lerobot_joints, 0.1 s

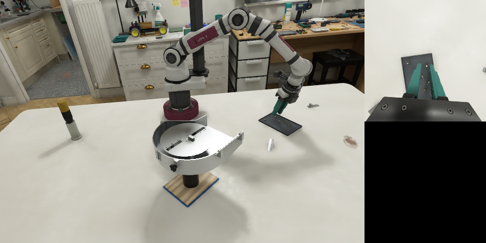R joints -67 56 77 -5 73 17, 117 421 36, -31 -13 -94, -36 93 -1, 20. Camera 993 50 613, -83 -4 -56, 1 100 -9
{"j1.pos": -66.9, "j2.pos": 55.8, "j3.pos": 77.1, "j4.pos": -5.1, "j5.pos": 73.3, "j6.pos": 16.9, "grip.pos": 25}

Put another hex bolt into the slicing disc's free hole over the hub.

{"j1.pos": -67.0, "j2.pos": 56.1, "j3.pos": 77.4, "j4.pos": -3.4, "j5.pos": 72.1, "j6.pos": 16.8, "grip.pos": 25}
